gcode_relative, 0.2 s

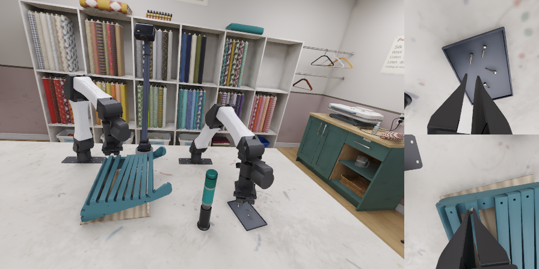R 177 -98 115, -18 1 -98, -6 100 2, 6. L 443 438 48, 8 2 -100, 29 96 5, 14. Camera 990 135 556, -91 18 -37, 15 98 11

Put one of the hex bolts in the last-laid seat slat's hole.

T1 G91 G1 X0.4 Y-0.7 Z-0.1 A0.0 B0.0 C0.7 S0.0
